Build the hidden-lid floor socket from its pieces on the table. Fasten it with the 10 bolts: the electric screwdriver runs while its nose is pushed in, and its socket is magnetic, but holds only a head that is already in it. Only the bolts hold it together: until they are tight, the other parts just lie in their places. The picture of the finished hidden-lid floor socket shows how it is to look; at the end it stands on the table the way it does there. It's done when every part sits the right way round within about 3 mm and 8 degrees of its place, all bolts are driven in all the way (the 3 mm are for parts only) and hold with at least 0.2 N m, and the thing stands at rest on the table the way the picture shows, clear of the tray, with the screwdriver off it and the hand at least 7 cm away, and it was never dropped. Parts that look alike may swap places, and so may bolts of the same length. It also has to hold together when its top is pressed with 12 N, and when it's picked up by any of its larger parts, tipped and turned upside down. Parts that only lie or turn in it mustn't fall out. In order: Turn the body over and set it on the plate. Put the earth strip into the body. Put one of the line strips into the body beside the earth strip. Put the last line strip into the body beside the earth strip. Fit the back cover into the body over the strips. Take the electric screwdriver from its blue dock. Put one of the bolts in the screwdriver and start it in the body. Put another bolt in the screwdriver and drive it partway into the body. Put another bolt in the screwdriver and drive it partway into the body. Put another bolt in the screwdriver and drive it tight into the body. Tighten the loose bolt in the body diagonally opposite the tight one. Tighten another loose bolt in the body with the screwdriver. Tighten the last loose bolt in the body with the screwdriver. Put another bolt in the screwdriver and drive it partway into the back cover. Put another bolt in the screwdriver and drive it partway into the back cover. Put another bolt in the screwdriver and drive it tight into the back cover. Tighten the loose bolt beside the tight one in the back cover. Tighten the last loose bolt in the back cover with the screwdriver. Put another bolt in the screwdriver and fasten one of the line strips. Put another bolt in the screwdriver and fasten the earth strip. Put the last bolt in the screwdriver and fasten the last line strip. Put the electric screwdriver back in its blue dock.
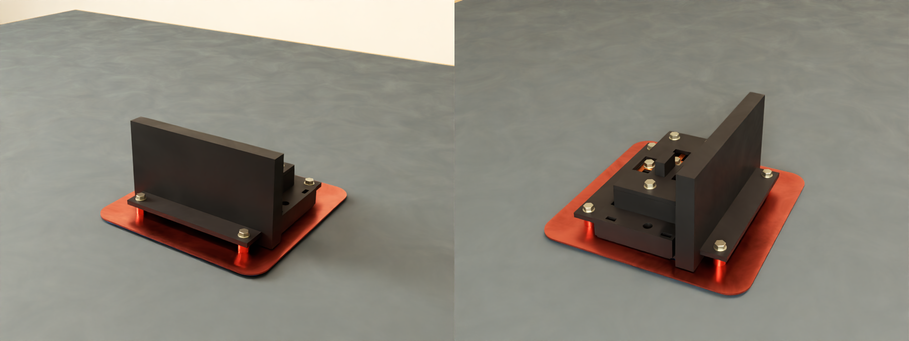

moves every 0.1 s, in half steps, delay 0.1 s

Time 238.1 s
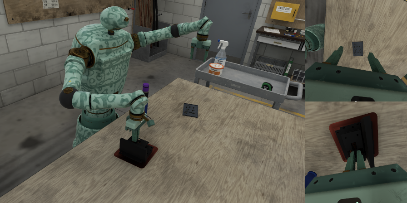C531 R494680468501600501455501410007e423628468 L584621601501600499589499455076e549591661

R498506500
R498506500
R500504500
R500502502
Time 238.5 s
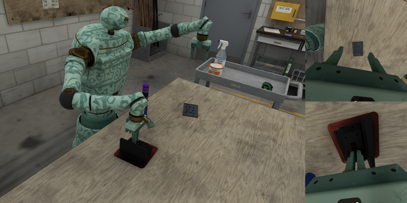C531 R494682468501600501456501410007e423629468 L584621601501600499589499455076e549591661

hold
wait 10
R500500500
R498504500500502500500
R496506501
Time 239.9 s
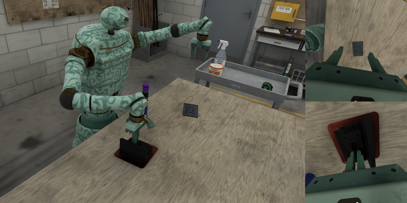C531 R494682468501600501456501410007e423629468 L584621601501600499589499455076e549591661

R497508503
R499508502
R500506502
R500504500
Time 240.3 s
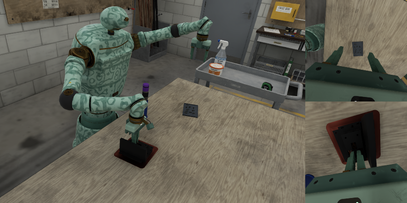C531 R494684468501600501455501411007e422630468 L584621601501600499589499455076e549591661

hold
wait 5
R499502502
R500502502
R500504500
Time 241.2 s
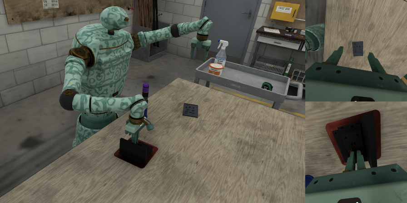C531 R494685468501600500455501411007e422630468 L584621601501600499589499455076e549591661

R502504500
R500502502
hold
hold
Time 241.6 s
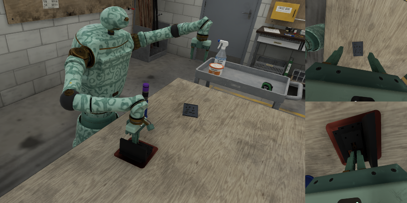C531 R494685468501600500455501411007e423631468 L584621601501600499589499455076e549591661

R497500503
R496502501
hold
hold
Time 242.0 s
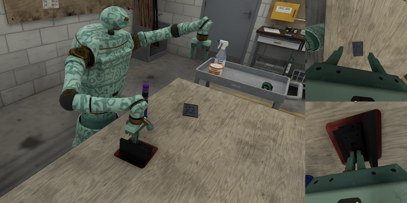C531 R494685468501600501455501411007e422631468 L584621601501600499589499455076e549591661

R498502499
R500502498
hold
R500500500500498500500
R500502502
hold
R498502500
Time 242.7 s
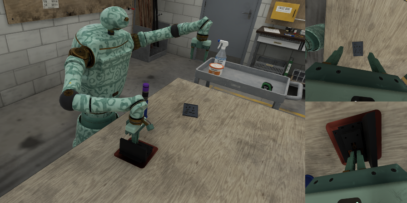C531 R494685468502600501456502410007e422631468 L584621601501600499589499455076e549591661

hold
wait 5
Re500492498
R498502500500500500508
hold
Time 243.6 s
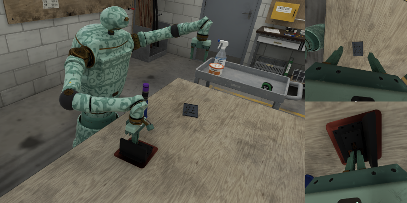C531 R494685468502600501456502410009e422630468 L584621601501600499589499455076e549591661

hold
hold
R500498500
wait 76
R498496500
R499488502
R499476502
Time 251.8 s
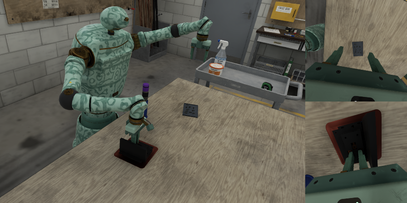C531 R494685468501600501456502410015e422630468 L584621601501600499589499455076e549591661

R500458502
R500440506500498500500
R499426519500494500500
R501420535500488500500
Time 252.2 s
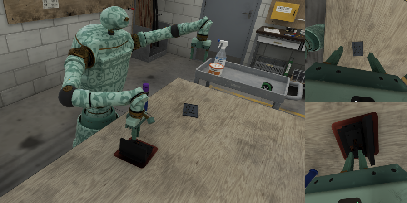C531 R494675469502600501457502410015e422625467 L584621601501600499589499455076e549591661

R502418557500478500500
R503418578500472500540
R506424589500468502540
R507430593500466502530
